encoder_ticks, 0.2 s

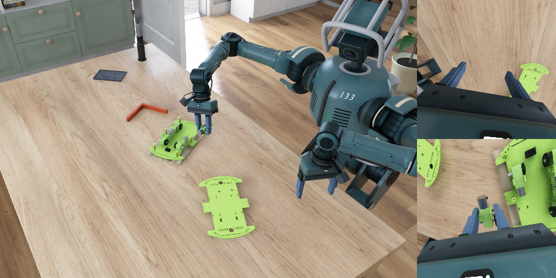R joints 101 69 -99 106 -77 76 12, 452 -291 92, 11 28 -95, 41 -89 -21, 32. L joints 116 56 -101 116 -72 92 126, 393 222 164, 0 -3 -100, 92 -39 1, 88. Torso joints 253. Base. Camera 1114 763 1017, -43 -66 -61, -84 54 0
3194,2835,922,3255,1175,2908,2186,32,3369,2685,899,3366,1232,3096,3483,88,253,0,0,2048

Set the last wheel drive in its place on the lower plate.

3194,2868,920,3234,1108,2942,2088,0,3370,2685,896,3367,1227,3109,3477,88,253,0,0,2048
